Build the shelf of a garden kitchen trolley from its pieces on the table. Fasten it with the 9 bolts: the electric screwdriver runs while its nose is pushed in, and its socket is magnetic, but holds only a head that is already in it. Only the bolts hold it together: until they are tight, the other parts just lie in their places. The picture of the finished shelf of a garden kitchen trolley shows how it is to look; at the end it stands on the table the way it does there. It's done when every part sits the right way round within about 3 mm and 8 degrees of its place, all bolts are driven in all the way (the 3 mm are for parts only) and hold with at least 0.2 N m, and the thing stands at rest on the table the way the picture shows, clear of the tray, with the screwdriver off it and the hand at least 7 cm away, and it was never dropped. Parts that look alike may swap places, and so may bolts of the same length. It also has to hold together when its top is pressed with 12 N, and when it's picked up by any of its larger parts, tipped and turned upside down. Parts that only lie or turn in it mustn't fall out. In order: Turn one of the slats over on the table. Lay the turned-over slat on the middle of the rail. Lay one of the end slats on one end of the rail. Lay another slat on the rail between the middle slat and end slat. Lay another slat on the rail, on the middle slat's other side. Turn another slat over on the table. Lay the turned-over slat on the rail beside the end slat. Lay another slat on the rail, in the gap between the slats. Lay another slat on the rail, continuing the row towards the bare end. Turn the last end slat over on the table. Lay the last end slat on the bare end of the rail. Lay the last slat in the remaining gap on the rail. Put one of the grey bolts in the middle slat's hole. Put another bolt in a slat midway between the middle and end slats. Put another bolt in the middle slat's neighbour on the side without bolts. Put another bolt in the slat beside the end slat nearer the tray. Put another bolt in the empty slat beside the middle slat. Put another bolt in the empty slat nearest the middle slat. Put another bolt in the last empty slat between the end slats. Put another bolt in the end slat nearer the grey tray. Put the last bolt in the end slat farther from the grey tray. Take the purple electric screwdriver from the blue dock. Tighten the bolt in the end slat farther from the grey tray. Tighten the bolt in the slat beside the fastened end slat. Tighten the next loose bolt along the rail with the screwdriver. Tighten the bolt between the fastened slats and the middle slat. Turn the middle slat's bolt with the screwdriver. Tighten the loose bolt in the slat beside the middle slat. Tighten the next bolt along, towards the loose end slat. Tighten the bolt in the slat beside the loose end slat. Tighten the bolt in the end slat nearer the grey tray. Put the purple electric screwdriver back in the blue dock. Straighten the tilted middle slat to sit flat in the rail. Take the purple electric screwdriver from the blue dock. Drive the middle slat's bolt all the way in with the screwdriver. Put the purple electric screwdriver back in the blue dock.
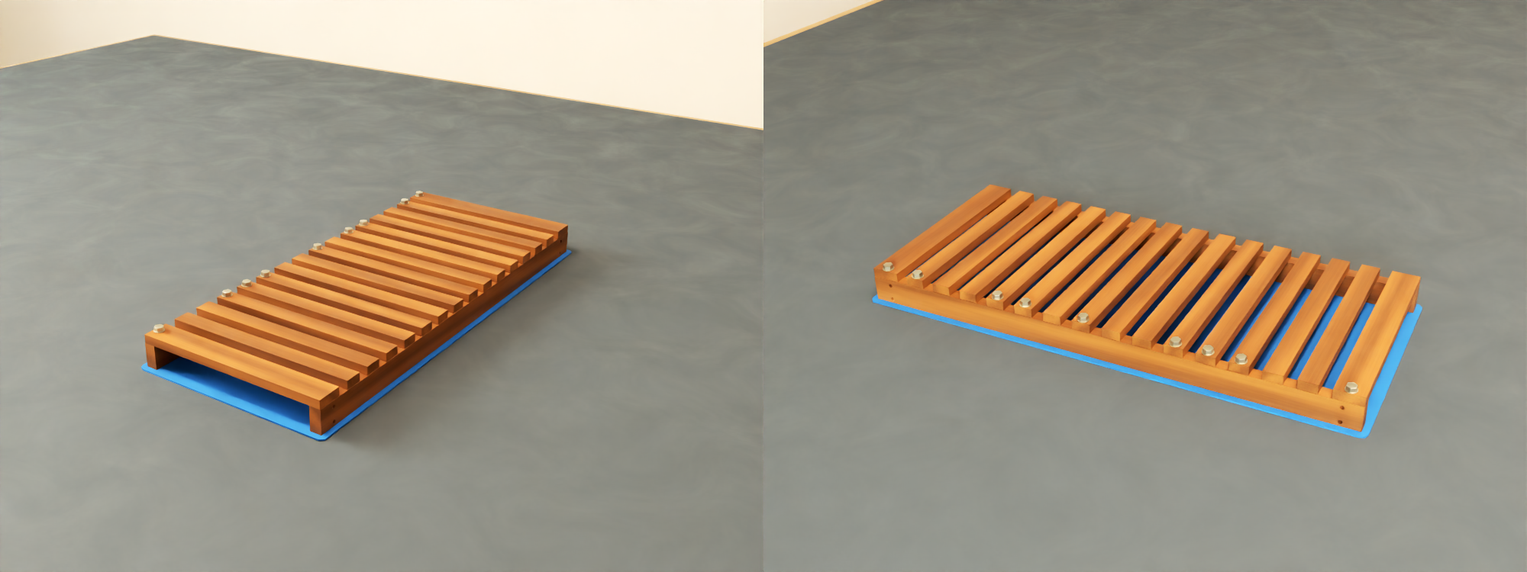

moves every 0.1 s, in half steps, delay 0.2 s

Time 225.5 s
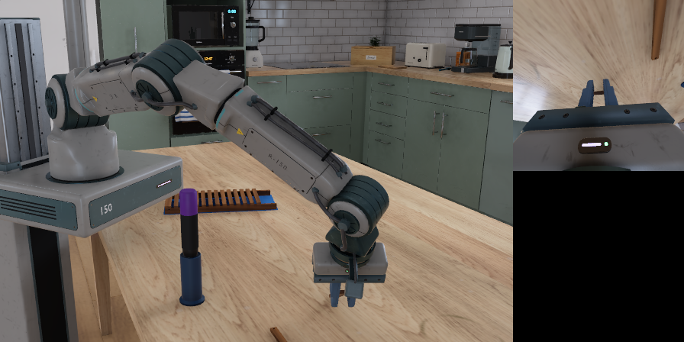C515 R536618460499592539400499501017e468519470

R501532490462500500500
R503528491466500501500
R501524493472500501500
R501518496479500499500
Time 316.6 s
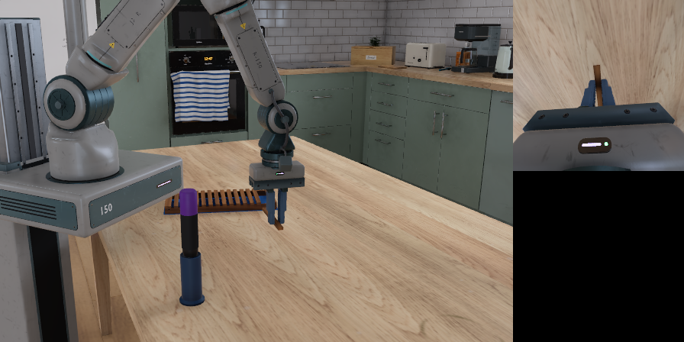C515 R509606536499600500403499476011e470470527

R496510603501504499500e513506576
R497510605501504499500
R496508603500504500500
R493510603501504501500
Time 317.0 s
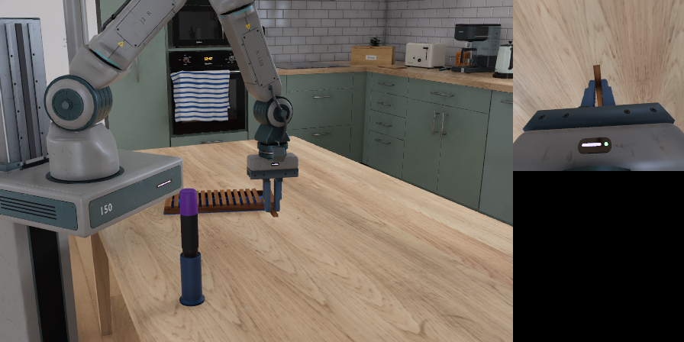C515 R508607558499600500402499480011e472471543

R493512603501506501500
R493514603500504500500
R493514603500504500500
R491514602501504499500
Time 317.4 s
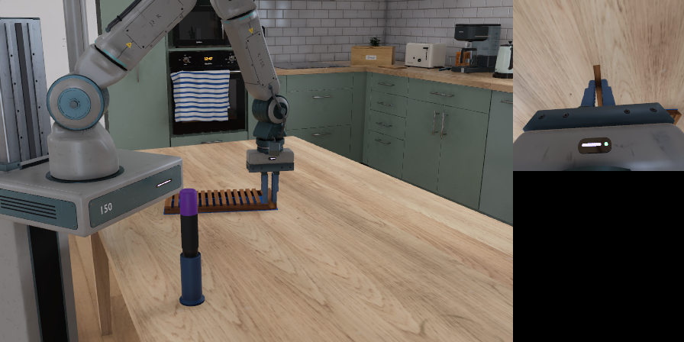C515 R507610580498600501401498483011e474475557

R493514601501504499500
R493514601
R493518598500502500500
R494520588500504500500
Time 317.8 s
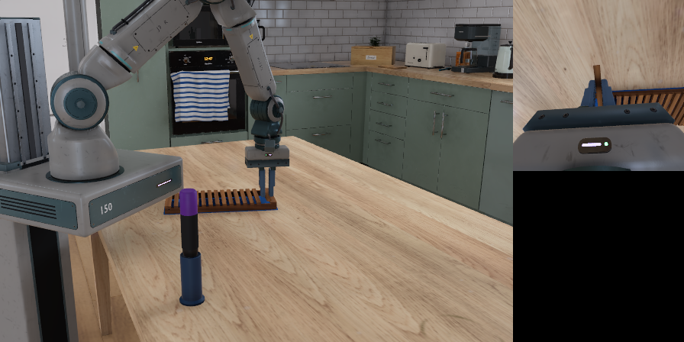C515 R506613602499600501401499486011e474480572

R495522567
R497520544
R498516523
R499512507
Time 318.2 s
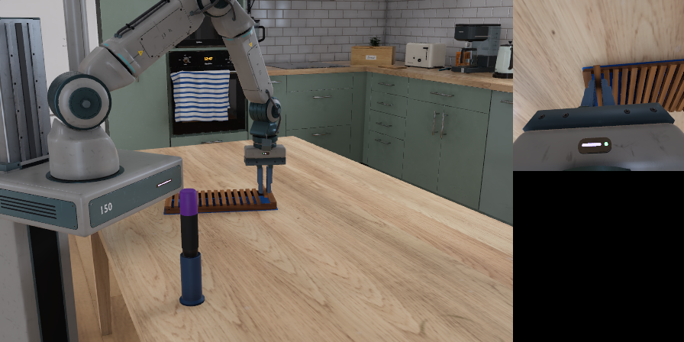C515 R505617619498600500401498488011e474487582

hold
hold
hold
hold
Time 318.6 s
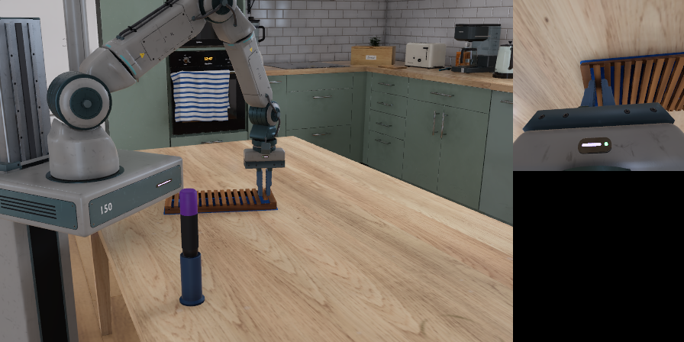C515 R504619621499600501401499488011e474488583

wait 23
R500502500
R501506501
R501508501
R500508500
R499506499
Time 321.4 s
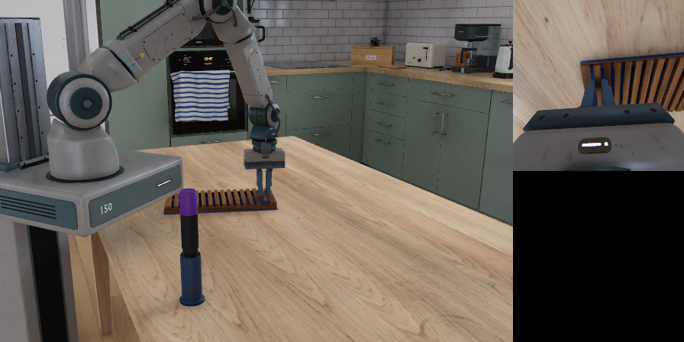C515 R505620621499600501401499488011e474489583

R499504499
R500502500
hold
hold
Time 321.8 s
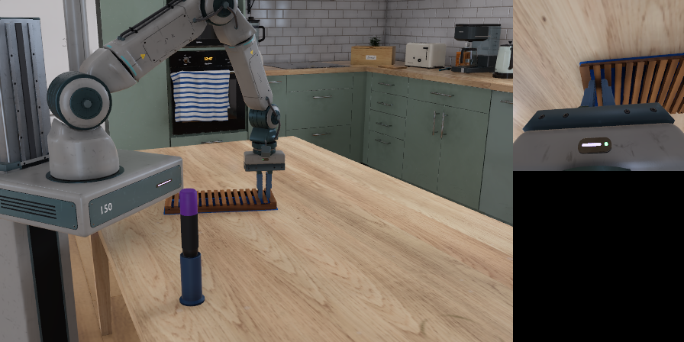C515 R504621621499600501401499488011e475490583

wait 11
R500500500500500500504
hold
hold
hold
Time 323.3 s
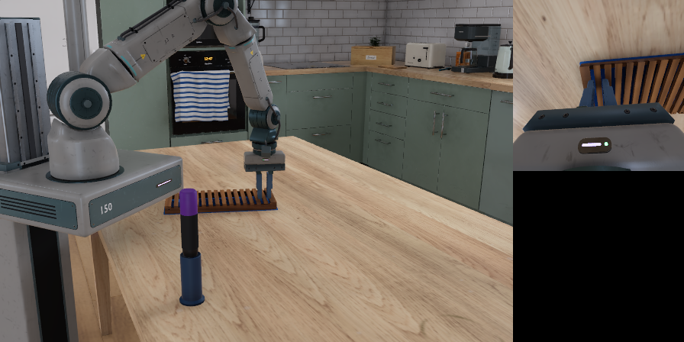C515 R504621621499600501401499488015e475490583

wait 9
R500498500
R499494499
R499492499
hold
hold
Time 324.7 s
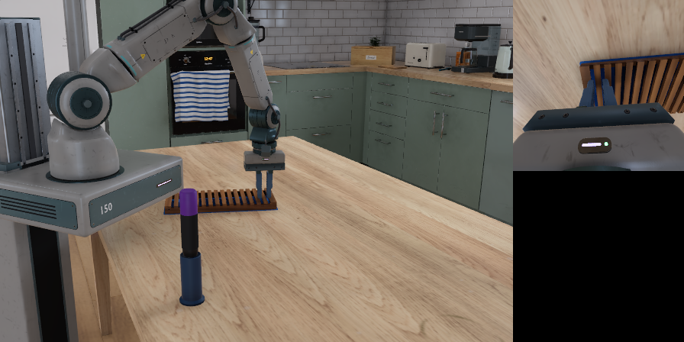C515 R504620621499600501401499488015e474489583

R500500500500500500491
hold
hold
hold
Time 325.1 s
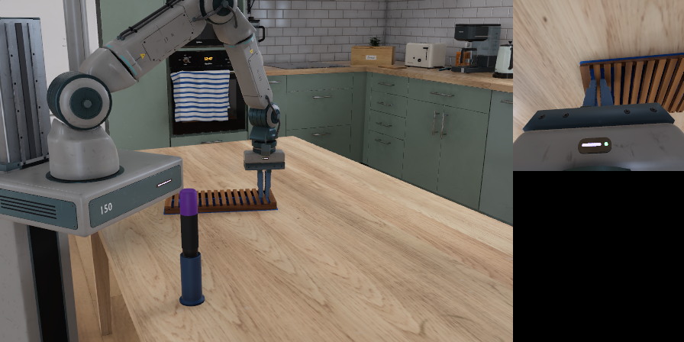C515 R504620621499600501401499488002e474489583

hold
R500504500
R501508501
R500510500
R500508500
R499506499
